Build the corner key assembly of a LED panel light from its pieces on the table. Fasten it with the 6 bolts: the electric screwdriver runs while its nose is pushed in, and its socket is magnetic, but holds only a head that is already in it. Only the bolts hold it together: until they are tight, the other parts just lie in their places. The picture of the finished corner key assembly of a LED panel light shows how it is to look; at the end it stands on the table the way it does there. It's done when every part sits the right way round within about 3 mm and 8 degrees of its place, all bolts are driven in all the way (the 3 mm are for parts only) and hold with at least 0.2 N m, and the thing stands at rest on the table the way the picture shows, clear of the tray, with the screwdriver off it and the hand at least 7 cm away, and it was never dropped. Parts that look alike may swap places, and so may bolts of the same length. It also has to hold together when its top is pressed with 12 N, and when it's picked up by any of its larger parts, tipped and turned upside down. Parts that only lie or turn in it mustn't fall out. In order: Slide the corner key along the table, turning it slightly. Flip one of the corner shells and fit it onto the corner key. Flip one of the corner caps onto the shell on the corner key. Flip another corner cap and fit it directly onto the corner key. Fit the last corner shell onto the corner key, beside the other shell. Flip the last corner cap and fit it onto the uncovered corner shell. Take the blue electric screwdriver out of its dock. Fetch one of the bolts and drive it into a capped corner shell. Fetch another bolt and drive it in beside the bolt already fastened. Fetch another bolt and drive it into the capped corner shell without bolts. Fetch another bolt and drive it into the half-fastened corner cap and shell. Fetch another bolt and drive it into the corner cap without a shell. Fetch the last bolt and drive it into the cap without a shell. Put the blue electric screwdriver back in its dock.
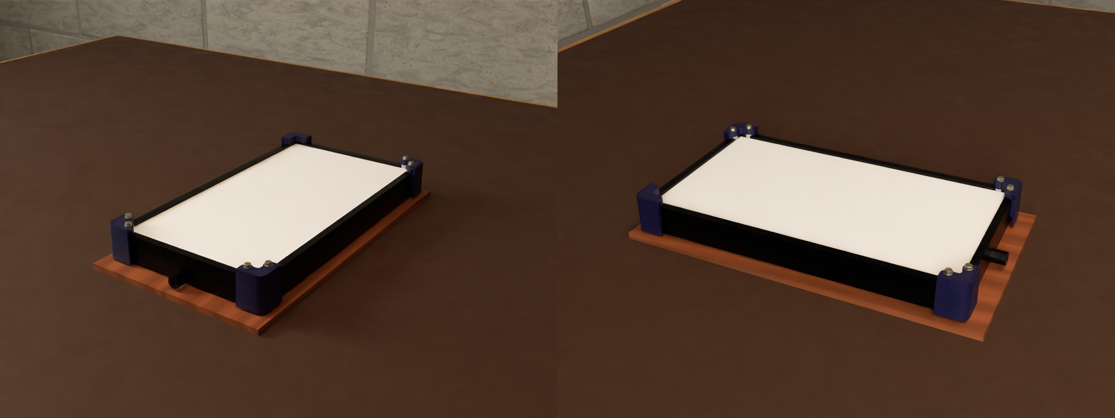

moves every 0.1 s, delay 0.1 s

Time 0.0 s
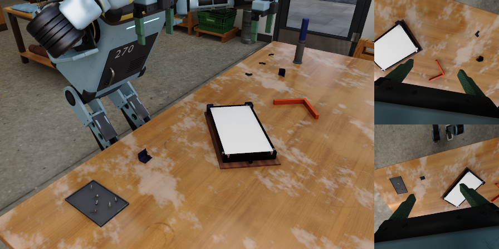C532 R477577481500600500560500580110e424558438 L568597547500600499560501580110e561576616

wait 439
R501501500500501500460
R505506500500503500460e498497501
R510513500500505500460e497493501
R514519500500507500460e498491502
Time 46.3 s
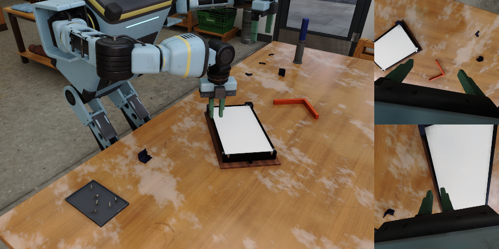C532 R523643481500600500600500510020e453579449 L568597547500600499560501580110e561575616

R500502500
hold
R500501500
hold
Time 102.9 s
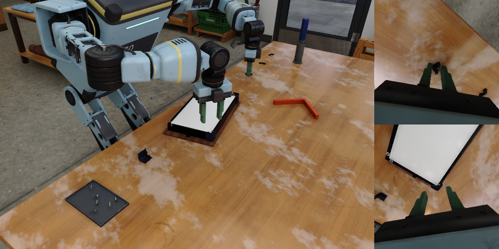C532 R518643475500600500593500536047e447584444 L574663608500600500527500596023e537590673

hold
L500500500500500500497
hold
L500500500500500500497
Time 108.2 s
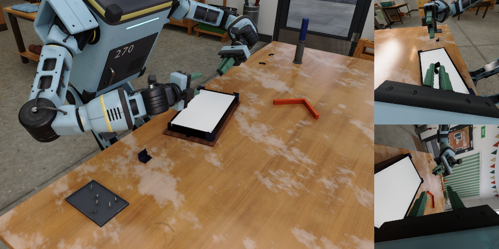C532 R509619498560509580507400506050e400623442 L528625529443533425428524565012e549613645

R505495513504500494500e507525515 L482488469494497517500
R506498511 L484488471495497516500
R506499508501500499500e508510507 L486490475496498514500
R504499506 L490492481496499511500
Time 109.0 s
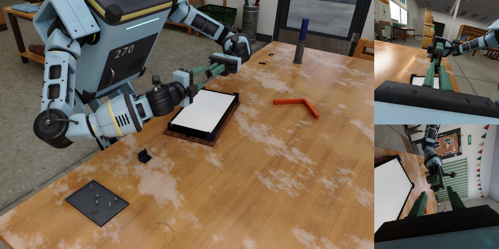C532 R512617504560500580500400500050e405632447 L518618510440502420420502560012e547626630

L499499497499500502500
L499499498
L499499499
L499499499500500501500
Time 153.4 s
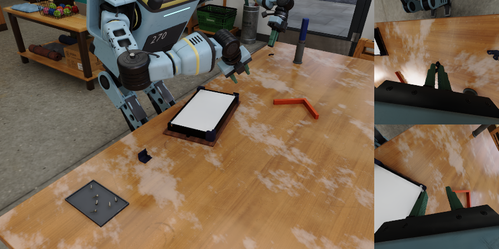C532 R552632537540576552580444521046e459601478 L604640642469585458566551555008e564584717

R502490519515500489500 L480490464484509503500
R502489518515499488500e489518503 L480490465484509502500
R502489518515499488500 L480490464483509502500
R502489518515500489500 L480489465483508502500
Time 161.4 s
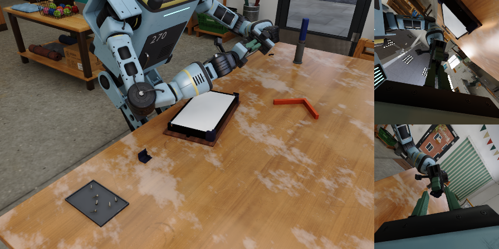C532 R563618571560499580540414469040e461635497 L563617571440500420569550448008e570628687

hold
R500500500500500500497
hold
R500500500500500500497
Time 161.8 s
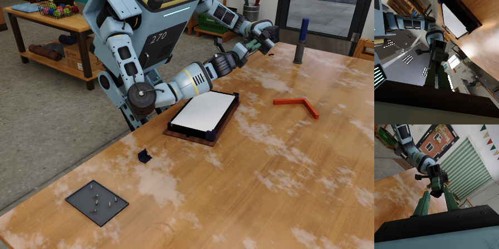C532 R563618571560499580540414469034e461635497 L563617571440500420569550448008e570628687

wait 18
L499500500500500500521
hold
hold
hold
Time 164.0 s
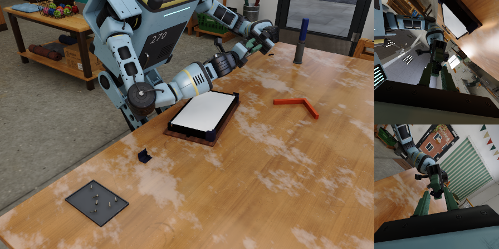C532 R563618570560499580540414469034e461635497 L562617571440500420569550448029e570628687

L502500501
L506500507
R498500498 L510501513
R495500493499500500500 L512501517
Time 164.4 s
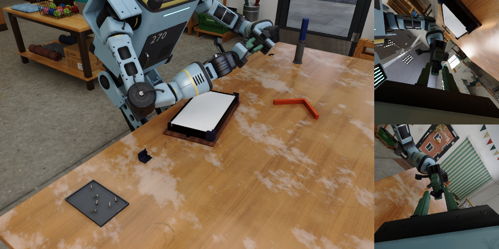C532 R562618570560499580540414469034e460635497 L564617573440500420569550448029e570627689

R492502489497500499500 L512500516
R492504488493500499500e492490487 L510500512
R494505489489500499500 L506500508
R496506491486499498500 L503500504
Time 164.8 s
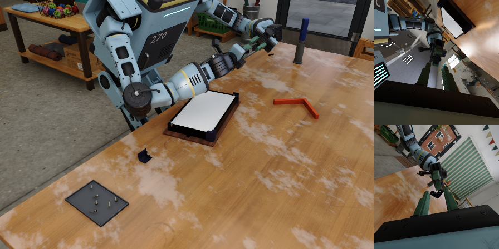C532 R559619566560505580539411476034e457631492 L569618579440500420569550448029e569626692

R497508493484498498500
R497508493483498498500
R497508493482497498500
R497508493482497498500
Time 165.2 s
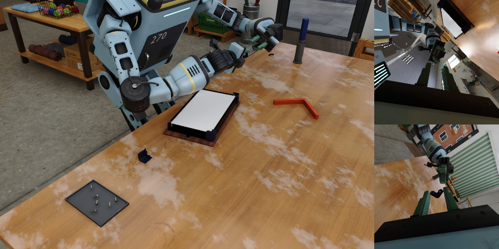C532 R558621563559520578537407496034e457625487 L569618580440500420569550448029e569626692

R498507493483496498500
R498508493483495498500
R497508492482495499500
R497508492482495499500
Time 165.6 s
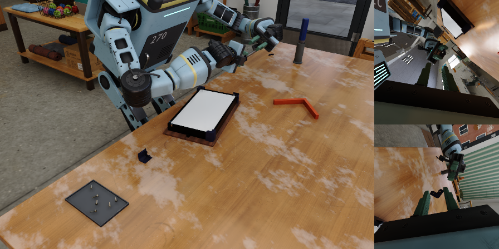C532 R557625560555539574533409523034e460617484 L569618580440500420569550448029e569626692

R497507493483494499500
R496507493483493500500
R496507492483493500500
R497508492484492500500e509482498
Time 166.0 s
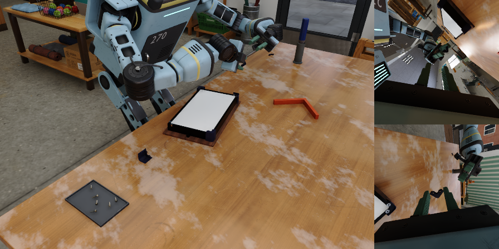C532 R555628556549557566529418550034e463610482 L569618579440500420569550448029e569626692

R497508492484492500500
R497507492484491500500
R496507493484490501500
R497506492485490502500
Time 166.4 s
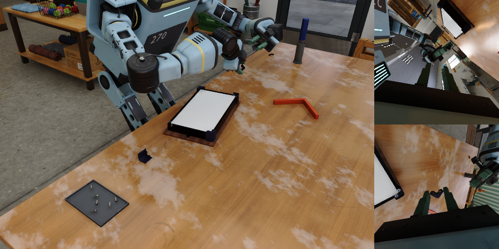C532 R554632553542572555521433571034e467603482 L569618579440500420569550448029e569626692

R497507491485490502500
R496507492485490502500
R496507492485490502500
R496506491486489503500
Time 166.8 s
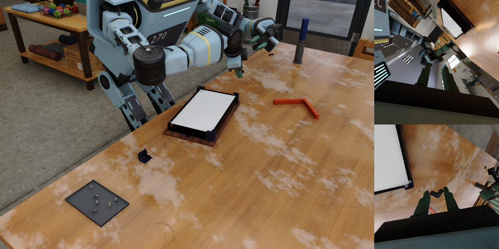C532 R552635549531586541509454589034e473596483 L569618579440500420569550448029e569626692

R496506491486489504500
R496506491486489504500
R496506492487488504500
R496506492487488505500
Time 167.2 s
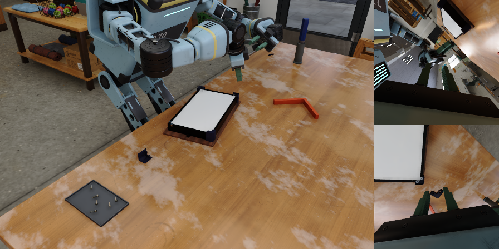C532 R551638545521594528497472596034e477592485 L569618579440500420569550448029e569626692

R496506491487488505500
R496506491488487506500
R496506491489488506500
R497508493490490506500
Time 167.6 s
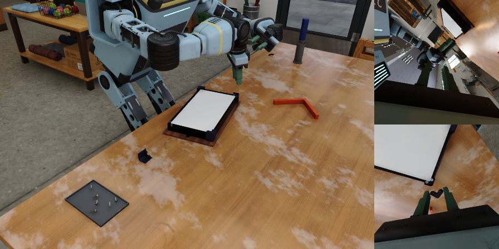C532 R549640541509599513479489597034e482588488 L569618579440500420569550448029e569626692

R498509494492491505500
R498511495494493504500
R498511496496496502500
R498511499498498501500
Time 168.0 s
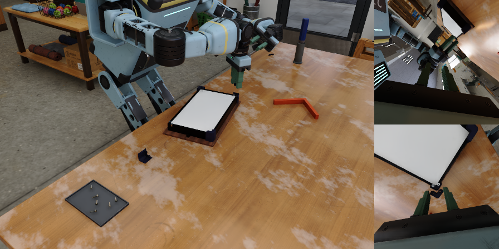C532 R548644539501600501467499594034e486587491 L569618580440500420569550448029e569626692

R499510500
R500507500
R501505500
R500503500
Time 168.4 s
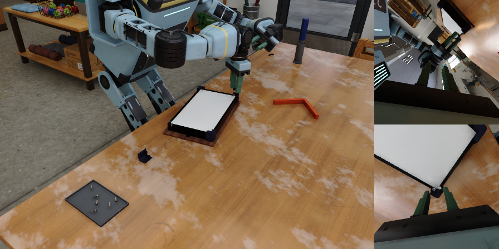C532 R547648538500600499465500594034e486589492 L569618579440500420569550448029e569626692

R500502500
R500501500
hold
hold
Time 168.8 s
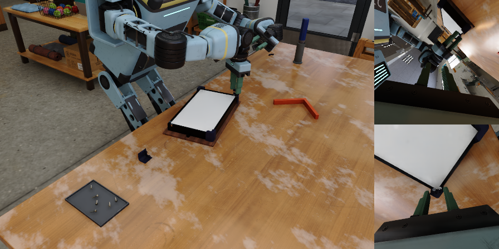C532 R547649538500600499465500594034e486590492 L569618579440500420569550448029e569626692

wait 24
R500502500500500501500
R500505500500500503500
R500506500500500503500
R500505500
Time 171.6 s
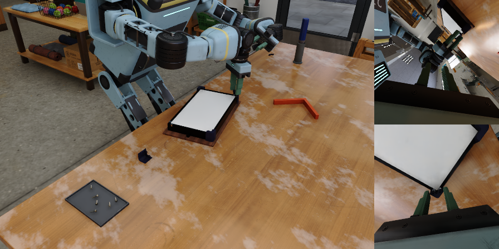C532 R547651538497600500465499594034e487590492 L569618579440500420569550448029e569626692

R500504500
R501503500
R501502501
R501502501
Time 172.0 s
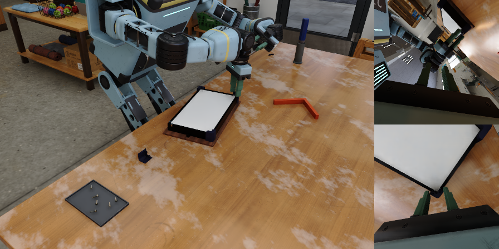C532 R547652538497600500465499594034e488591493 L569618579440500420569550448029e569626692

hold
R500501500
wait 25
R500501500500500501512
hold
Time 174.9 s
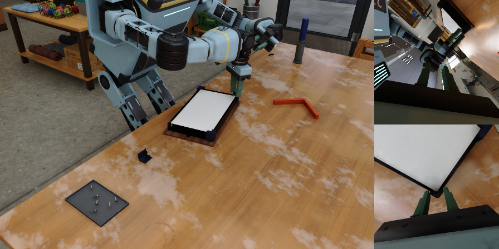C532 R548653539496600499465499594036e488591493 L569618580440500420569550448029e569626692

hold
hold
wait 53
R500498500
R500492500
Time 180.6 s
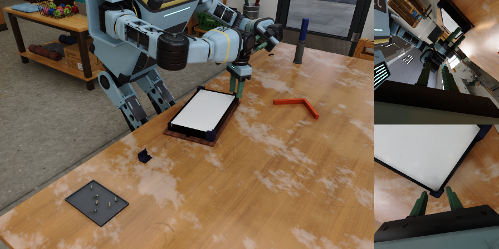C532 R548653539496600499465499594046e488591493 L569618579440500420569550448029e569626692

R500486500
R500481500
R500480501
R500484500
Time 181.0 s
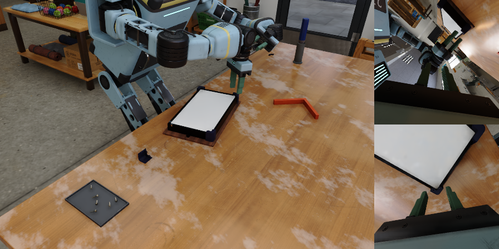C532 R548647539496600499465499594046e488589493 L569618579440500420569550448029e569626692

R500490500
R500496500
hold
hold
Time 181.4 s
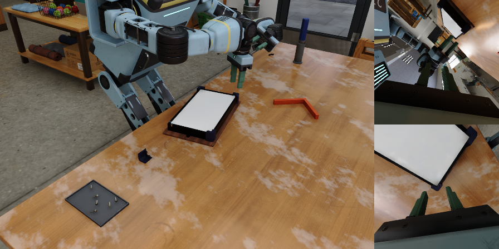C532 R548643539496600499465499594046e488586493 L569618579440500420569550448029e569626692

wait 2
B500497500
B500493500
B500487500
B500482500
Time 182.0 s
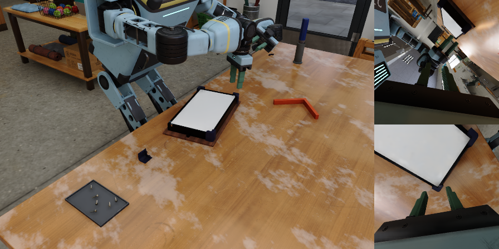C532 R546643536496600499465499594046e486586490 L568618577440500420569550448029e567626690

B500477500
B500473500
B500469500
B500467500
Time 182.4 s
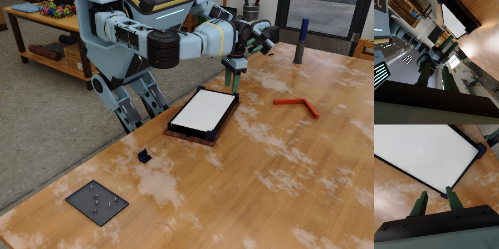C532 R539643527496600499465499594046e479586481 L561618568440500420569550448029e560626681

B500465500
B500464500
B500465500
B500466500
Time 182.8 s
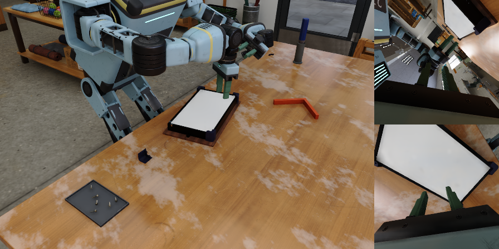C532 R531643516496600499465499594046e472586472 L552618557440500420569550448029e553626671

B500468500
B500470500
B500473499
B500477500
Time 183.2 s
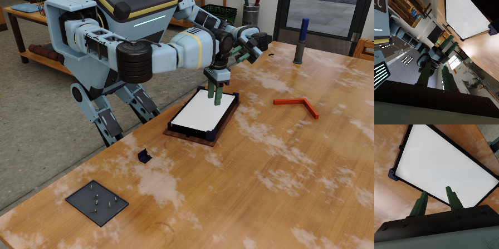C532 R521643504496600499465499594046e462586458 L543618544440500420569550448029e543626657

B500483500
B500488500
B500493500
hold
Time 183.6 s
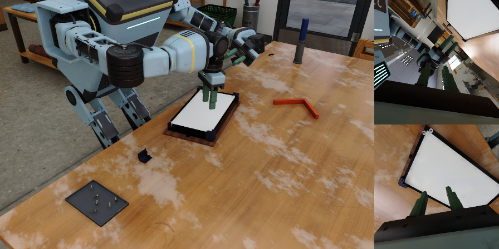C532 R518643499496600499465499594046e459586454 L540618540440500420569550448029e539626653

hold
hold
hold
hold
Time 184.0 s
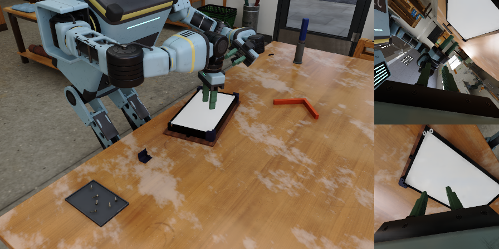C532 R518643499496600499465499594046e458586453 L540618540440500420569550448029e539626653

hold
hold
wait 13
R500500500500501500497
R498500498500503500496
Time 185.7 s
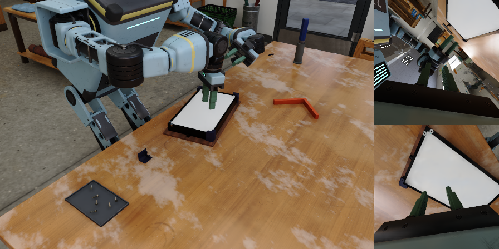C532 R518643499496600499465499594046e458586453 L540618540440500420569550448029e539626653

R495500496500506500497
R493500494500509500500
R491501492499511500497
R489501490499514500500
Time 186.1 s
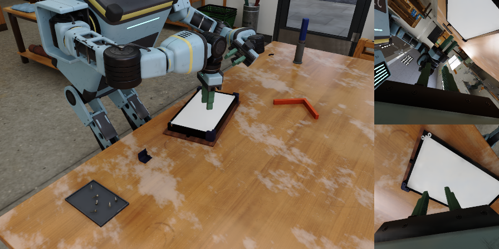C532 R516643497496600500473499596040e456586452 L540618540440500420569550448029e539626653

R487501488500516500497
R486500487500517499500
R486500487499518499497
R486501487499519500500
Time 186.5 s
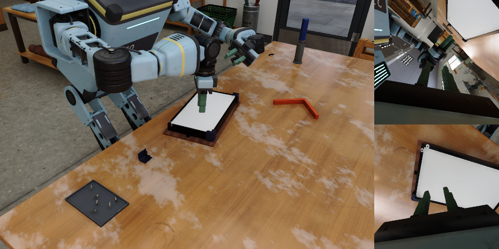C532 R510643492497600500496500600034e450587447 L540618540440500420569550448029e539626653

R486501488500518500497
R486501488500518500500
R486500487499518500497
R486500487499518500500
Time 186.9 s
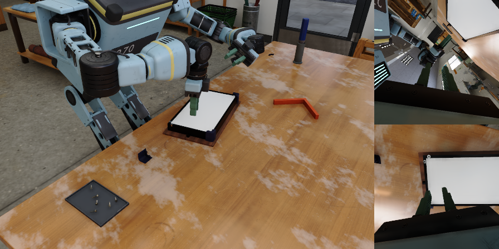C532 R504643487497600500525501597028e443587442 L540618540440500420569550448029e539626653

R486501487500518500497
R486501487500518500500
R486500487499518500497
R486500487499518500500
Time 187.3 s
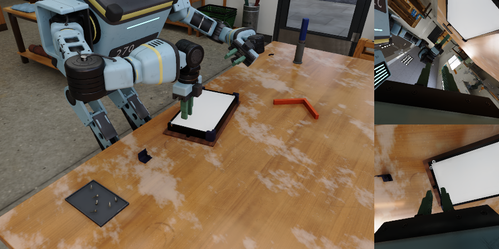C532 R498643481497600500551502586022e435588439 L540618540440500420569550448029e539626653

R486501487500518500497e481497493
R486501487500518499500
R486501487499518499500
R486501487499518500500
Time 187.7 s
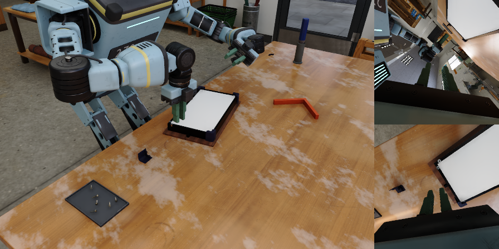C532 R491644475498600500573502569016e427587436 L540618540440500420569550448029e539625653

R486500487500518500500
R486500487500518500500
R485501487500518500503
R486501487500518500500
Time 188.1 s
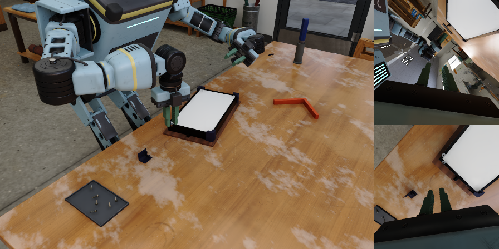C532 R485644470498600499589502546016e418587433 L540618540440500420569550448029e539626653

R486501487500518500497
R486500487499518500500
R486500487499519500500
R486501487500518499500
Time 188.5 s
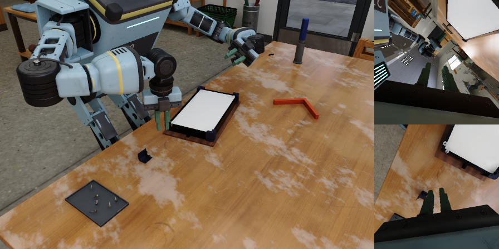C532 R479644464499600499598502519015e410588432 L540618540440500420569550448029e539626653

R486501487500518499500
R485501487500518500500e481496499
R486501487500518500500
R486500487500518500503
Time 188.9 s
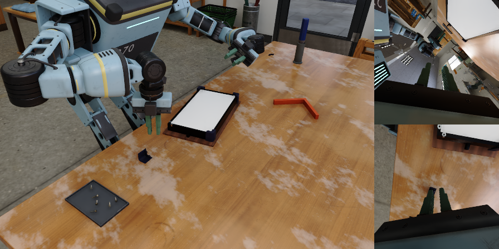C532 R472645458499600500600501491015e401587432 L540618540440500420569550448029e539626653

R486499487500518500500
R486501488500518500500
R486502488500518500497
R487503489500516500500
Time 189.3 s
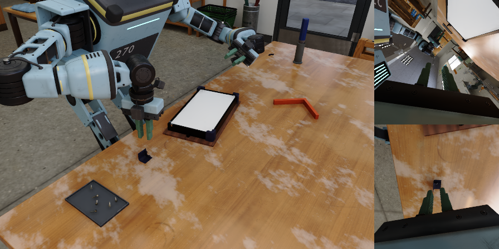C532 R466645453500600500593500464018e392587432 L540618540440500420569550448029e539626653

R489504490499513500500
R492505492499510500500
R495505495500507500500
R497507497500505500500
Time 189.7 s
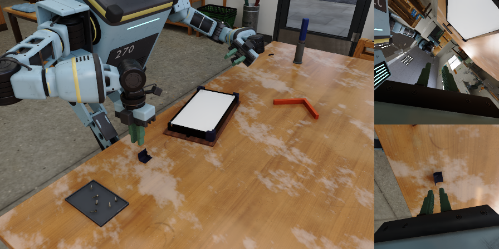C532 R461646449500600499584500446015e386587433 L540618540440500420569550448029e539626653

R498508498500503500503
R499507499
R500505500500500500497
R500503500
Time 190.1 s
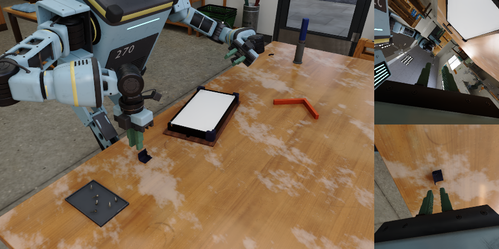C532 R460649448500600499581500441018e385588434 L540618540440500420569550448029e539626653

R500502500
hold
hold
hold
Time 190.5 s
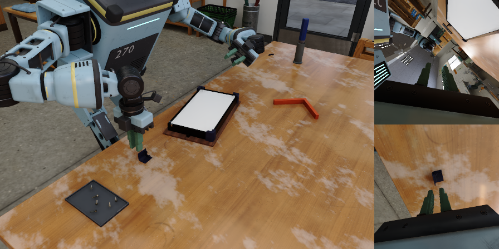C532 R460650448500600499581500441015e385588434 L540618540440500420569550448029e539626653

R500500501500500500503
hold
R500500500
R500500500500500500497
hold
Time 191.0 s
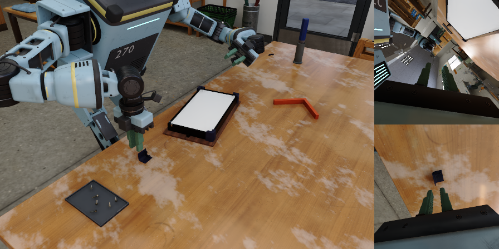C532 R460650448500600499581500441016e385588434 L540618540440500420569550448029e539626653

hold
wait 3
R500500500500500500503
hold
R500500500500500500497
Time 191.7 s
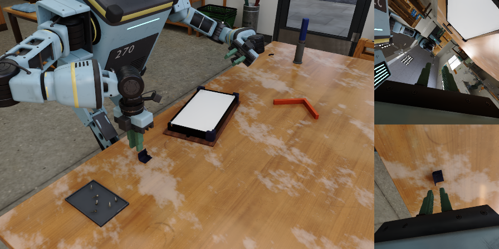C532 R460650448500600499581500441018e385588434 L540618540440500420569550448029e539626653

hold
hold
hold
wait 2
R500500500500500500503
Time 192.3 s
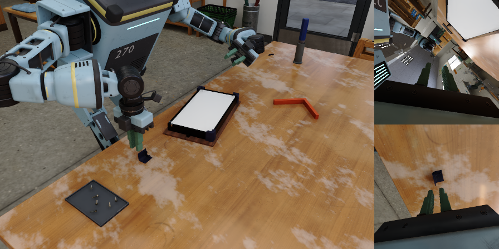C532 R460650448500600499581500441015e385588434 L540618540440500420569550448029e539626653

hold
R500500500500500500497
hold
hold
